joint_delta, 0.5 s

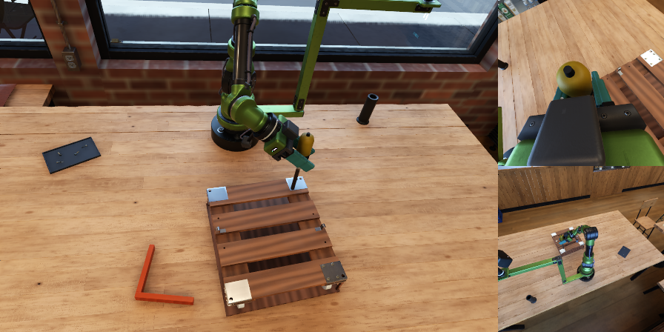R joints 26 0 20 135 47 72 -144, 310 141 203, 20 79 -58, 97 -26 -2, 40. Camera 837 -120 778, -66 14 -74, 12 99 8

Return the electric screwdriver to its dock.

R499504500487475519495484
